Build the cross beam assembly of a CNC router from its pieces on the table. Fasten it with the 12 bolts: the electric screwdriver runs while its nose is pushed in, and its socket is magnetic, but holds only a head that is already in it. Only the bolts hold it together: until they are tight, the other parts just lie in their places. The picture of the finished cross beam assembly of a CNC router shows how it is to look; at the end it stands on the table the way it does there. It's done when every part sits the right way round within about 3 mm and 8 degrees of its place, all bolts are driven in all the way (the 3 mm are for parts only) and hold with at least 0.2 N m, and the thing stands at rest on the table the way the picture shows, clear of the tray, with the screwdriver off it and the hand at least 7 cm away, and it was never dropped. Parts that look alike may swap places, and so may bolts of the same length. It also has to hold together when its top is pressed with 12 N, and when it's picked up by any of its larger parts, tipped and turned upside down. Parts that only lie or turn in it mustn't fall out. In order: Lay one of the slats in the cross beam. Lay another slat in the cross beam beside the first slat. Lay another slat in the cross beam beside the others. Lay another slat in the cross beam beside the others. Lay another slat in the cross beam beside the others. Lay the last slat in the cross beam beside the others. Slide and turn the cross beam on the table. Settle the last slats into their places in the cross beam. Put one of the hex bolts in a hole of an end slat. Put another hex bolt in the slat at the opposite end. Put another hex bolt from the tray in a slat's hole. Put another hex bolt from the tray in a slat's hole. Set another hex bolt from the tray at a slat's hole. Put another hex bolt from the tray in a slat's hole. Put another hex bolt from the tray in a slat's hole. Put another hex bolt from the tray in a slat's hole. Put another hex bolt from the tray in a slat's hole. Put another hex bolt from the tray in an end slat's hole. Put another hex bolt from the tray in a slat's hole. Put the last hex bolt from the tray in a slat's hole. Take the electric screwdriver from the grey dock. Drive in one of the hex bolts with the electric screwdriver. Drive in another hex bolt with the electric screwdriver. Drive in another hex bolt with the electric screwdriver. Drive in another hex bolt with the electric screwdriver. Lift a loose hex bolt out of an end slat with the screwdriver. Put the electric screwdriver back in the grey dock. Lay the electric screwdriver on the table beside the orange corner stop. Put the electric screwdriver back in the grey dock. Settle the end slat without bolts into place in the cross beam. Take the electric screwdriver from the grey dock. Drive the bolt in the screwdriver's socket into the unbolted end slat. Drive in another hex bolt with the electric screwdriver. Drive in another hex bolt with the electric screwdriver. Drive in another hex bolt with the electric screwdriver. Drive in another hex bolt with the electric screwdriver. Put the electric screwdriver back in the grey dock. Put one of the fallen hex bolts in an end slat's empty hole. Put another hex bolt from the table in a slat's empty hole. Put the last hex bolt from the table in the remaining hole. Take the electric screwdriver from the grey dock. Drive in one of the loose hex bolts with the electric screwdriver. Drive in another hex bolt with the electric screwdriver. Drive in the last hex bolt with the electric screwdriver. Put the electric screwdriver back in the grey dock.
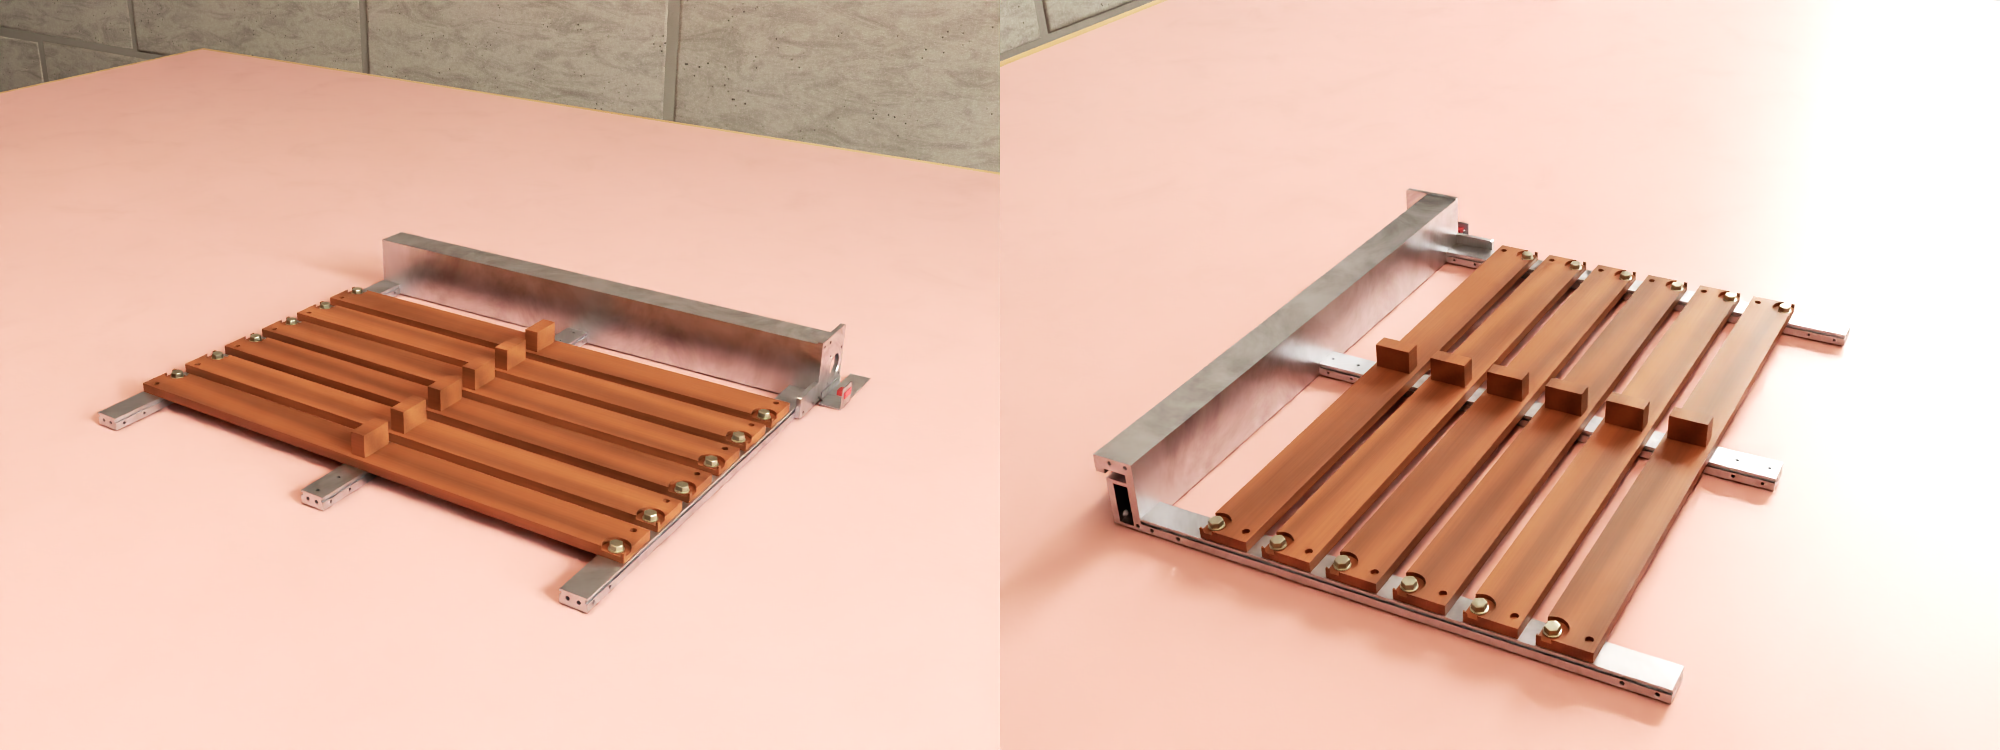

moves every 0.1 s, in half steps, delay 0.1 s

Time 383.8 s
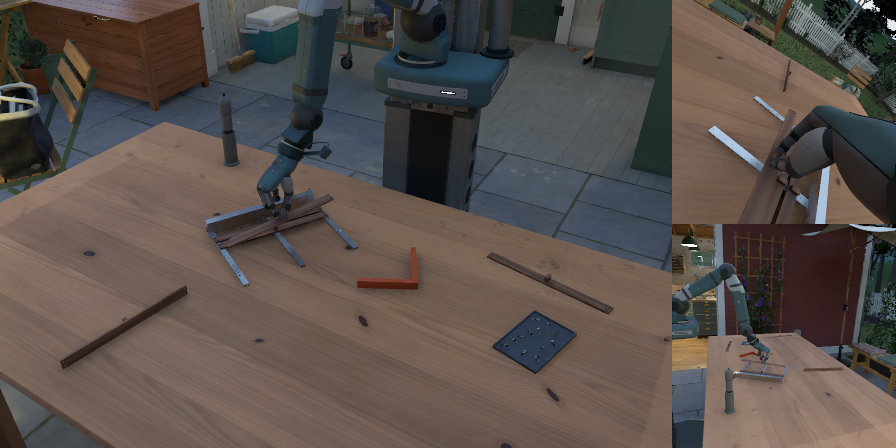C534 R466696561510599488414502450000t516537624i517553626m506545563e502559601

R500514504486514499500
R500510504490510499500
hold
hold
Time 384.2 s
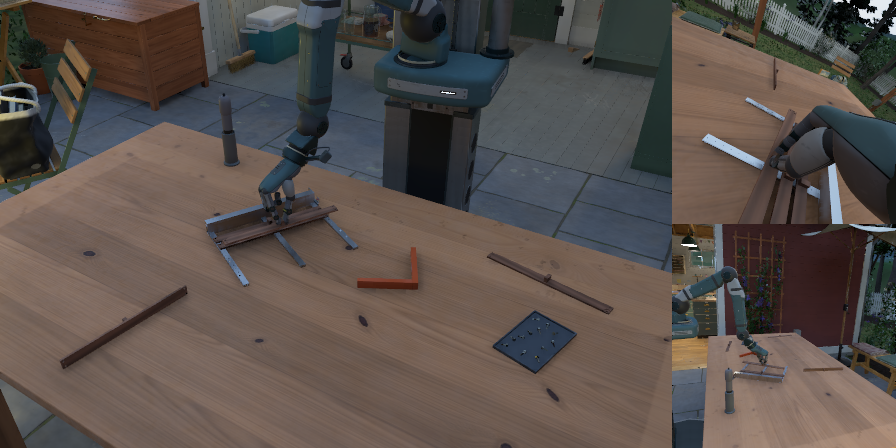C534 R466699561509597476408499462000t516537624i517553626m506545563e500563600

R500500500
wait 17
R498502501501498502500
R491514505506492503500
R487526509510490506500
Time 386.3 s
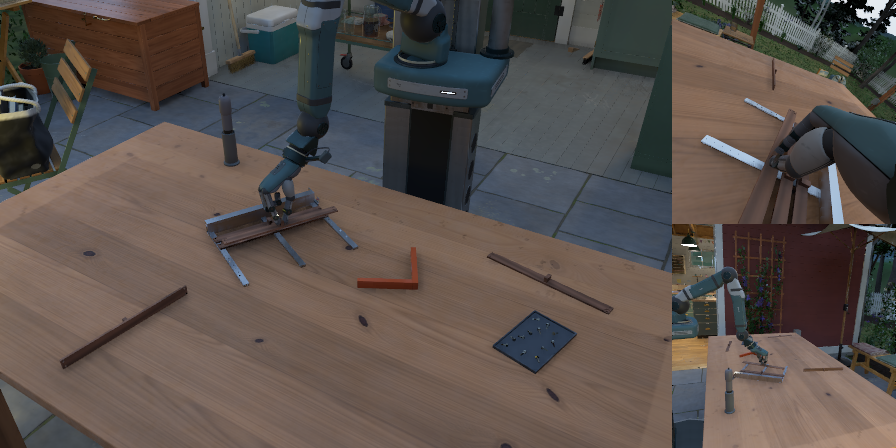C534 R465700561508597476408498461000t516537624i517553626m506545563e500564600

R491530509
R497524506
R500514504
hold
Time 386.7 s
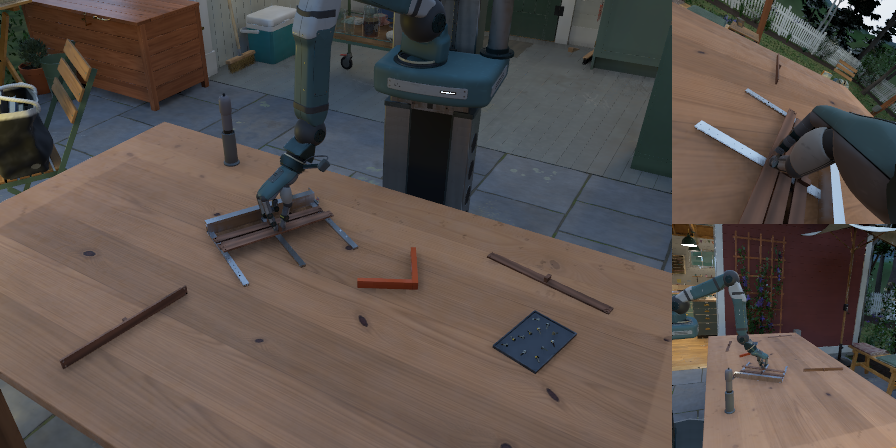C534 R464705563507598481410498457000t516537624i517553626m506545563e497568599

R500500500
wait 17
R500504500
R499508498
R499508498
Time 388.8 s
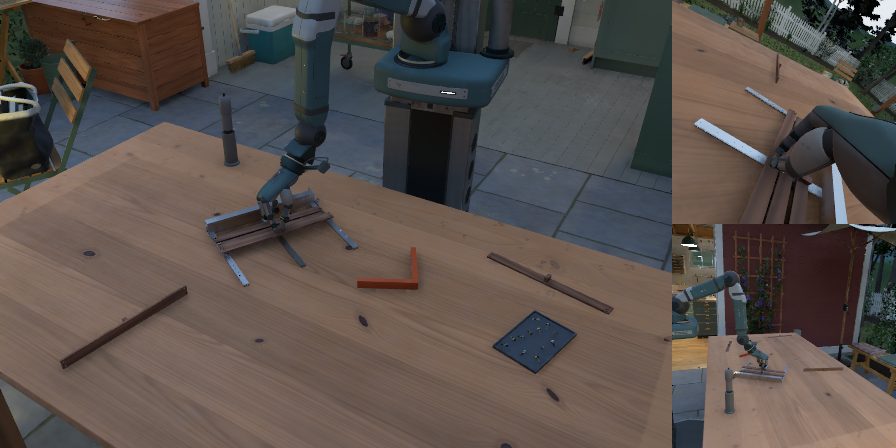C534 R464706563507598481410498457000t516537624i517553626m506545563e496569599

R500506500
R500504500
R500504500
hold
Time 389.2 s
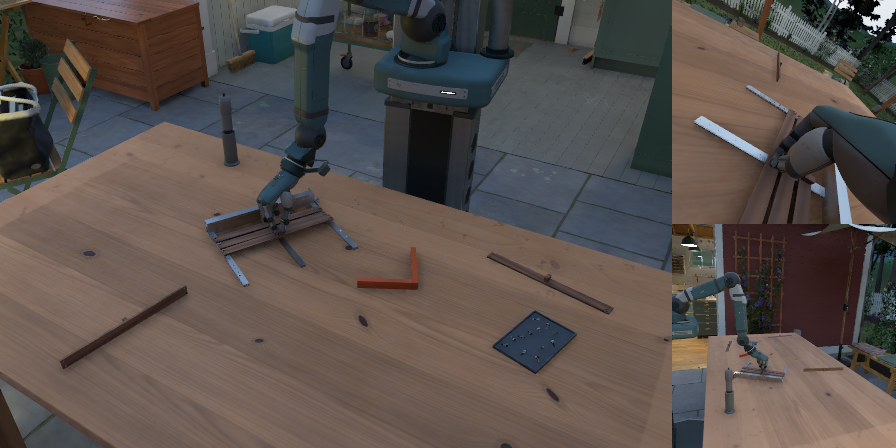C534 R464708563507598481410497457000t516537624i517553626m506545563e496571599

hold
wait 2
R500502500499500503500
R501504502
R503504501499500503500
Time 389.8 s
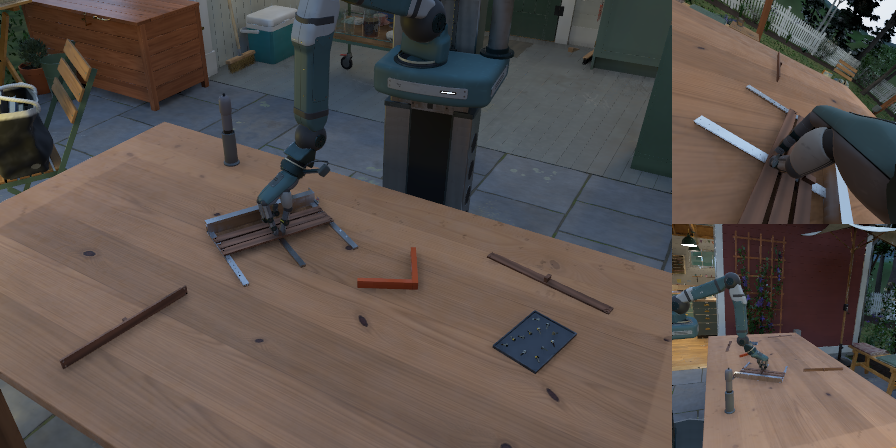C534 R463708563506598480410497457000t516537624i517553626m506545563e496571599

R500504500
R500502500498500501500
hold
Ri500494498
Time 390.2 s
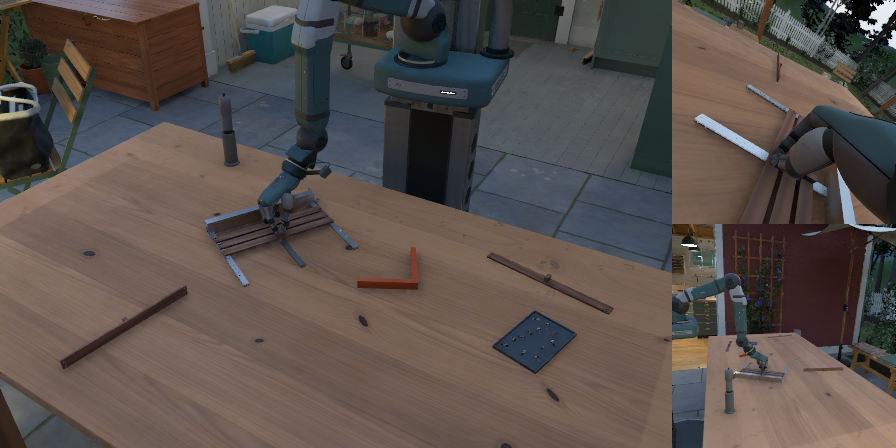C534 R464709563505598479410495457000t516539624i517551625m506545563e495572598

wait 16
Rt500506498
hold
hold
hold
Rt500505498
Rt500502499i500498499
Rt500499500i500501500
Rt500497500i500503500
Rt500495500i499505500
Rt500486500i499515499m500498503
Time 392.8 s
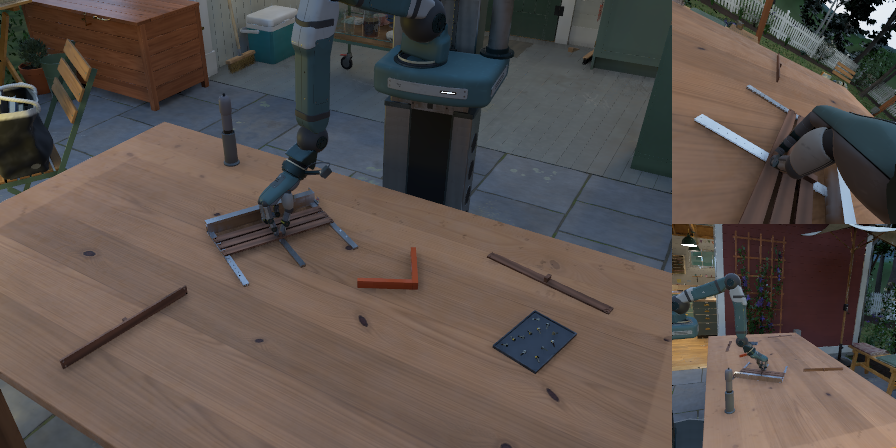C534 R464709563505598479410495457000t516538624i517553625m506545563e495572598

Rt499489501i498514500m500498505
Rt499494501i499510500m500499507
Rt499498501
hold
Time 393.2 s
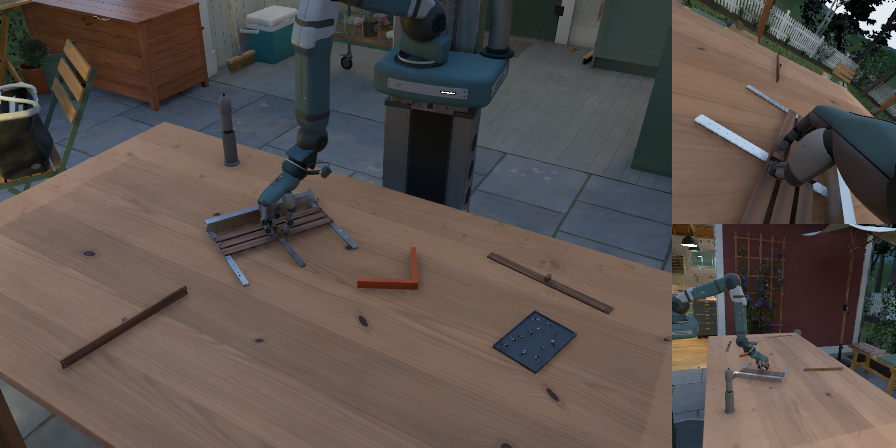C534 R464709563505598479410495457012t516527624i515567625m506543568e495572598

Rt499498500m500500502
Rm500500502
R500500500m500500502
R501494502t499497500m500500502
R501486502m500500502
R505480509t500500501m500501502
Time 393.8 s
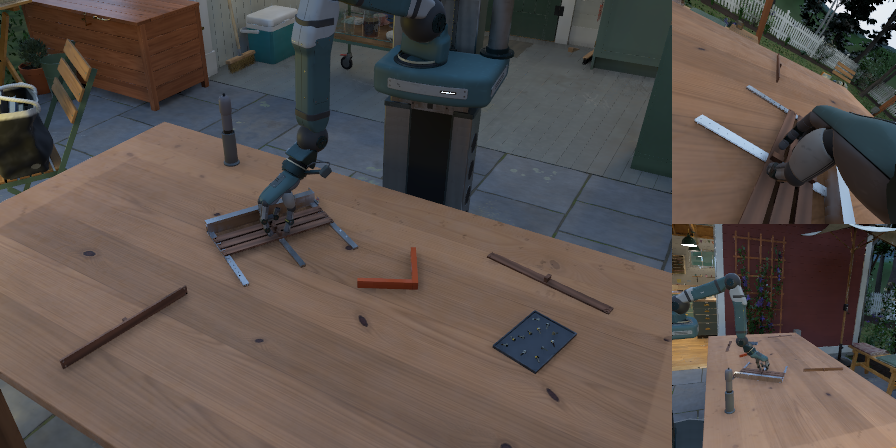C534 R464708563505598479410495457014t515526624i515568625m506543572e496572598

R514476517500500500500t500501500
R520480524500502500500
R525488530t500501500
R523494526
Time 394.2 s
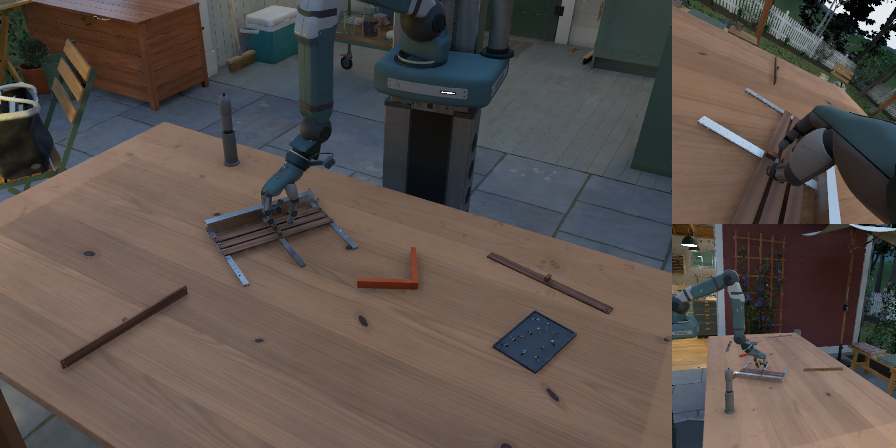C534 R466704567504598479410495457015t515526624i515568625m506544574e497567600

R515496519500502500500
R507498510
hold
R500500500
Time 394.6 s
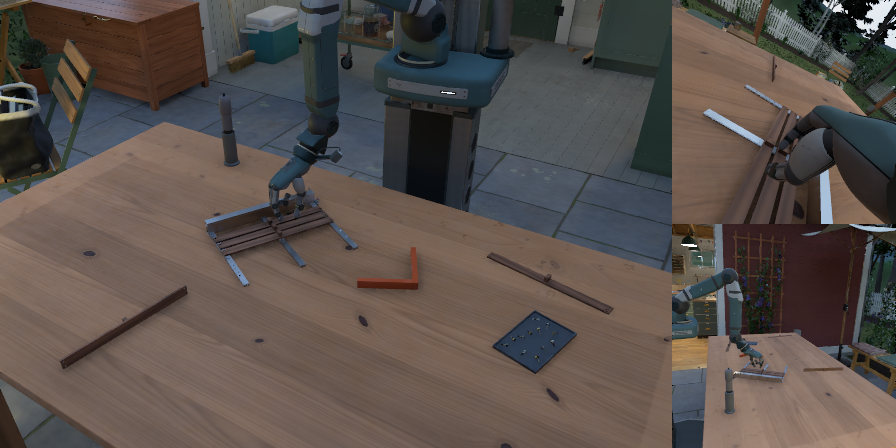C534 R470703571504598479409495458015t515526625i515568625m506544574e497565601

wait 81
R500496500
R500488500
R500486500
hold
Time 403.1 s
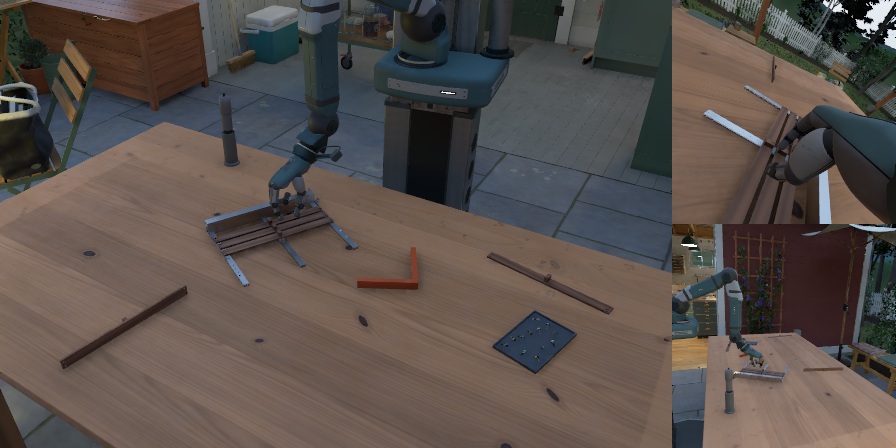C534 R470701571504598479409495458015t515526625i515568625m506544574e498564602

hold
hold
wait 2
Rt500502499i500498500
Rt502510493i500494501
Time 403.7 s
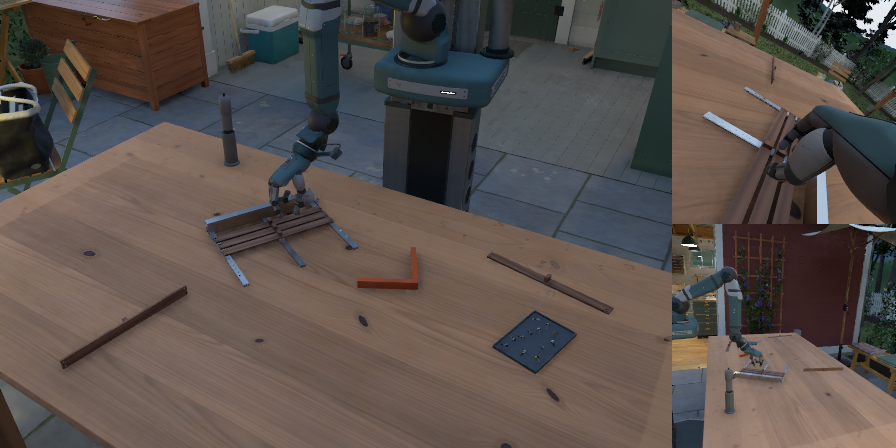C534 R470701571504598479409495458014t515526625i515568625m506544574e498563602

Rt505519477i501487501
Rt506517463i502485500
Rt503507467i502486498
Rt501499479
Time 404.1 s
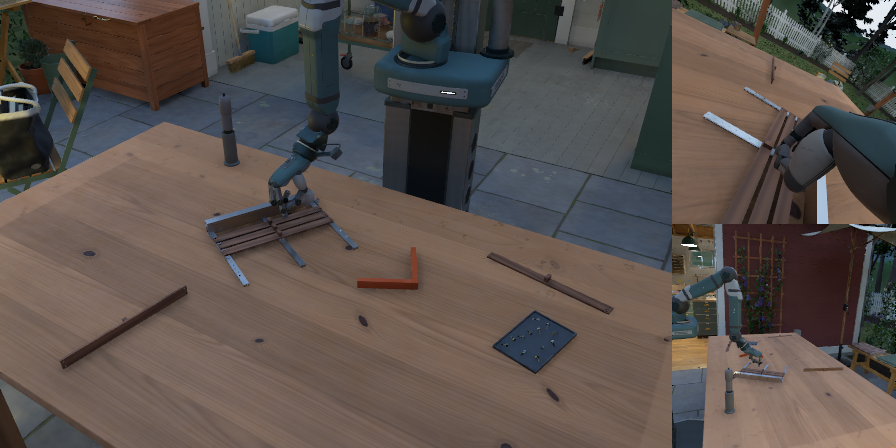C534 R470701571504598479409495458000t521547596i516555626m506544574e498563602

Rt500498492
Rt500500496
Rt500499497
hold
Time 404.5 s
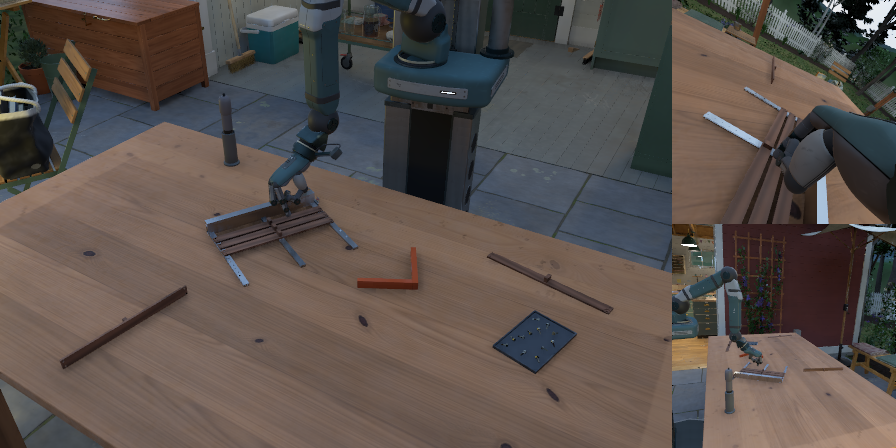C534 R470701571504598479409495458000t521545582i517548625m506544574e498563602

R500496500
R500480500501498502500
R498460496
R488450474502492504500
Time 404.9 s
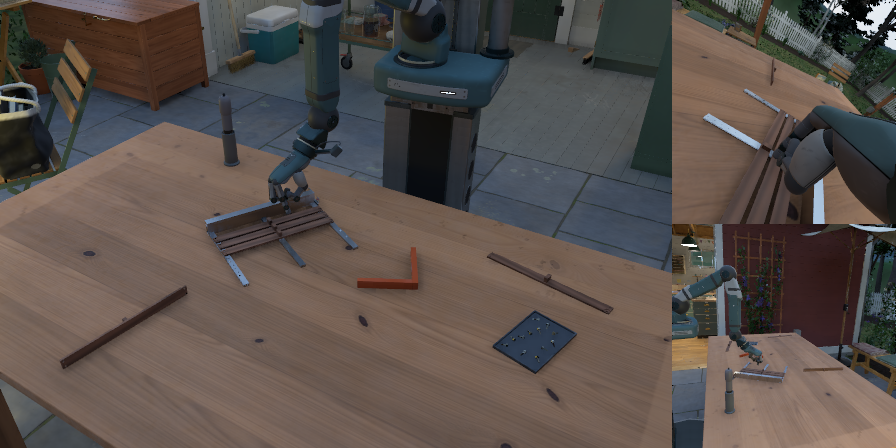C534 R470698571504598479410494457000t521544580i517548625m506544574e499562603

R476452447503488505500
R469472421505484504500
R468490406506480506500
R469498401505478509500
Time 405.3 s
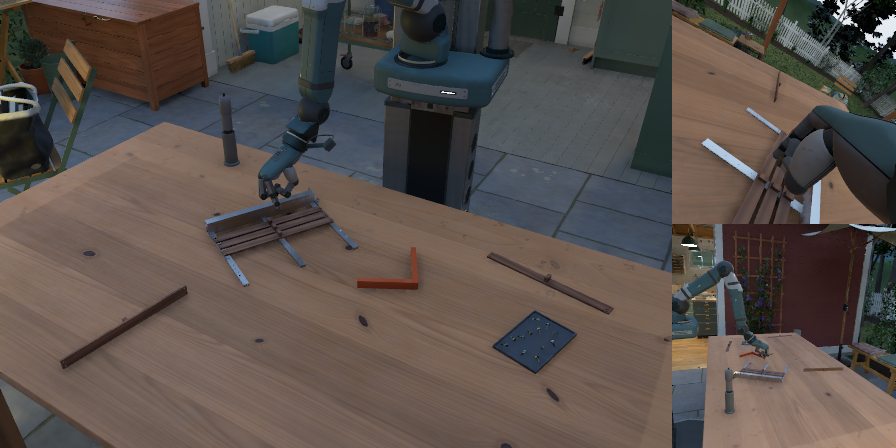C534 R463690556502599483416493447000t521544580i517548625m506544574e504557602

R472496397503478510500
R476496397503478510500
R481498397503478510500
R483498396503480510500
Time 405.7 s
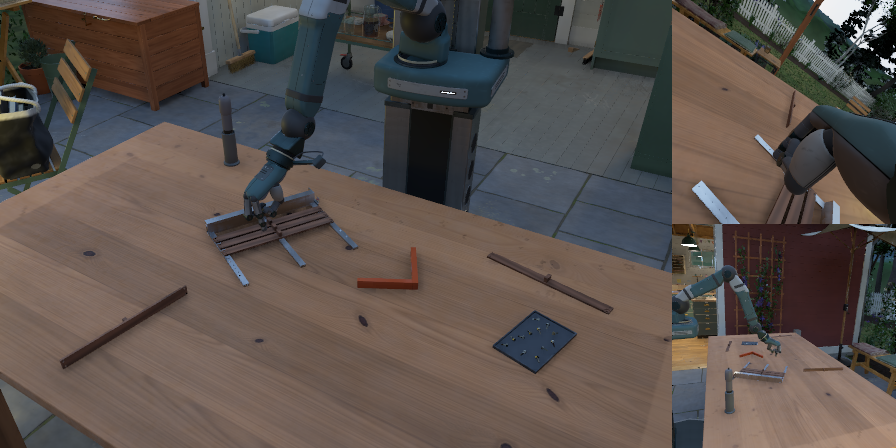C534 R458689536498599486425489435000t521544580i517548625m506544574e505561596

R485498397503480510500
R490498397502480508500
R492500397500482509500
R498500399499484507500
